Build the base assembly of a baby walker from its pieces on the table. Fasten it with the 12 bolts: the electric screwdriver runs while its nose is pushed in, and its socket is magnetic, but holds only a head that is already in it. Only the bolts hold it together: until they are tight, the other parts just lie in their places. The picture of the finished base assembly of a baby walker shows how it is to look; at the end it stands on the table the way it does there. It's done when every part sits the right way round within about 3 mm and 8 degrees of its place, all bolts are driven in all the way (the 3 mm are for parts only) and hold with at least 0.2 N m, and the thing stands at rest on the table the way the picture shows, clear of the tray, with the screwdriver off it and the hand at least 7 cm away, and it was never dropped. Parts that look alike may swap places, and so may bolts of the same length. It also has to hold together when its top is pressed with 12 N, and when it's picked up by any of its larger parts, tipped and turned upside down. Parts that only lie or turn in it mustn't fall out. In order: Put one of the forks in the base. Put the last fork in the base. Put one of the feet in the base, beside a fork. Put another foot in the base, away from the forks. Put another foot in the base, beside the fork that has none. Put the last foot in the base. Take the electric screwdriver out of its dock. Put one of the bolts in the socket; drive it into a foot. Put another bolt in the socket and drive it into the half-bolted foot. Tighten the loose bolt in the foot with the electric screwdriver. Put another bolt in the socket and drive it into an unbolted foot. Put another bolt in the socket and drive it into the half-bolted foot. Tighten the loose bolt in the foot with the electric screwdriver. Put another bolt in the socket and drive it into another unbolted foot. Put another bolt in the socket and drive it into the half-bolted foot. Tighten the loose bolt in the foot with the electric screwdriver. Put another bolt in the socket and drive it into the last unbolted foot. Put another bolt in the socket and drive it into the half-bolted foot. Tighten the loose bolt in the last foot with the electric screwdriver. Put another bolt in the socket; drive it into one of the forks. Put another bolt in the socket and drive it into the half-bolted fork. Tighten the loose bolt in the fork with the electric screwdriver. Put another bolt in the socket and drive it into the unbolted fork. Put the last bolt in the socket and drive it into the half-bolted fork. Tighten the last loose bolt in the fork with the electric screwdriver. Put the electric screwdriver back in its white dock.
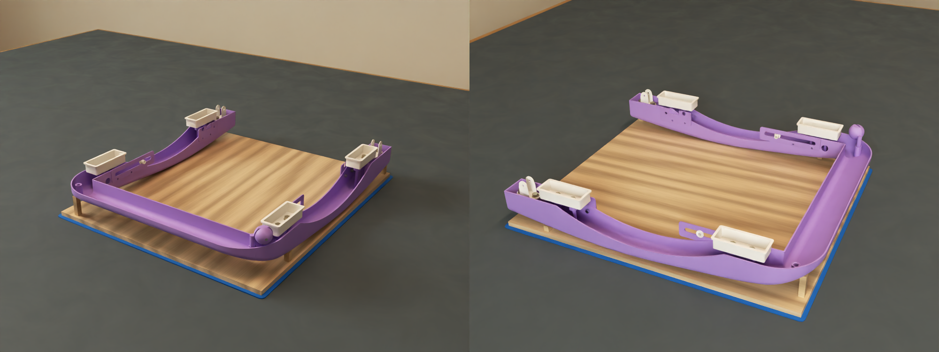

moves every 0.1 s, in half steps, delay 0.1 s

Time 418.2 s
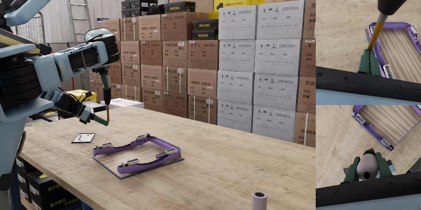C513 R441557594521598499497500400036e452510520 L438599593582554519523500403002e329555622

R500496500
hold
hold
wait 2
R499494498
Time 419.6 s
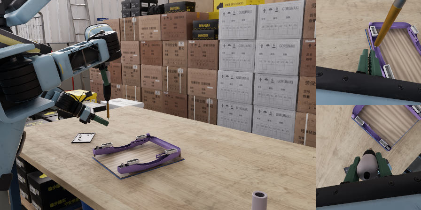C513 R442552591520598500497500400036e453507518 L439599593582554519523500403004e329555622

hold
hold
hold
hold
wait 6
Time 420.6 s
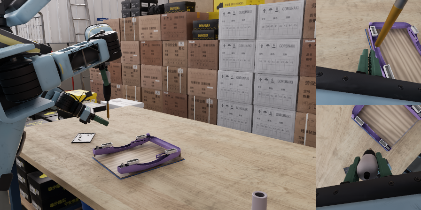C513 R442552591521598500497500400036e454508518 L438599593582554519523500403004e329555622

hold
hold
hold
hold
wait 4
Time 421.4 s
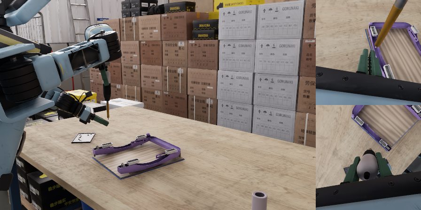C513 R442552591521598500497500400036e453508518 L438599593582554519523500403004e329555622

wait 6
R504498494500498500500 L496500500498500501505
R515506473500492500500 L484496502490492502500
R527512447500486500500 L472494506479482502500
R540518425500480500500e573504429 L470504511465472503500
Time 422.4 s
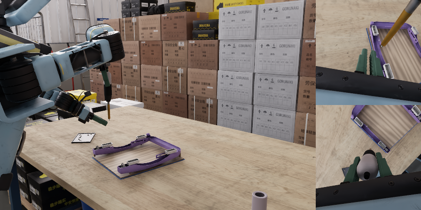C513 R445553585521598501503501400036e460508513 L435599594580556520529493405008e326555623

R545520412500476500500 L475512518455464505500
R546520407498476501500 L477516519453462505500
R547526405496476501500 L475522518453460505500
R546518407498474501500e558512401 L476514522453458505500
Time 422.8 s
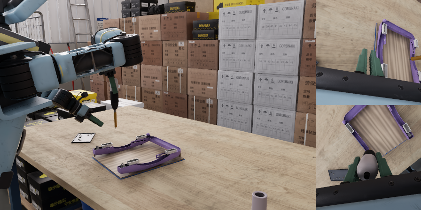C513 R455558566520598505521500402036e477511494 L430602598573566520554463424008e321556621

R546520407500474500500 L476514520453458505500
R547522405500476500500 L477514517455458505500
R547524405498476501500e534518388 L477514517456456504500
R545528406498474501500 L477518519459456505500
